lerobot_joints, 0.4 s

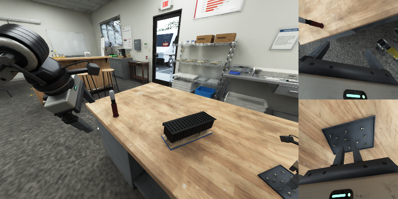R joints 92 69 -108 83 -88 76 -17, 442 -454 38, -3 -1 -100, 51 -86 -1, 24. L joints 98 77 -61 134 -83 102 -2, 347 281 289, 42 0 -91, -78 -51 -36, 108. Torso joints 335. Base. Camera 129 22 478, 87 22 -45, 24 -97 0
{"right_j1.pos": 91.6, "right_j2.pos": 69.3, "right_j3.pos": -107.9, "right_j4.pos": 82.9, "right_j5.pos": -87.9, "right_j6.pos": 75.6, "right_j7.pos": -17.2, "right_grip.pos": 22, "left_j1.pos": 98.4, "left_j2.pos": 76.6, "left_j3.pos": -60.7, "left_j4.pos": 134.4, "left_j5.pos": -83.2, "left_j6.pos": 101.9, "left_j7.pos": -1.6, "left_grip.pos": 98, "t1.pos": 335.2, "forward.pos": 0.0, "left.pos": 0.0, "turn_left.pos": 0.0}

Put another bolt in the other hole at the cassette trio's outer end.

{"right_j1.pos": 91.2, "right_j2.pos": 69.2, "right_j3.pos": -108.0, "right_j4.pos": 82.7, "right_j5.pos": -87.9, "right_j6.pos": 75.2, "right_j7.pos": -17.2, "right_grip.pos": 22, "left_j1.pos": 98.4, "left_j2.pos": 76.6, "left_j3.pos": -60.7, "left_j4.pos": 134.4, "left_j5.pos": -83.2, "left_j6.pos": 101.9, "left_j7.pos": -1.6, "left_grip.pos": 98, "t1.pos": 335.2, "forward.pos": 0.0, "left.pos": 0.0, "turn_left.pos": 0.0}
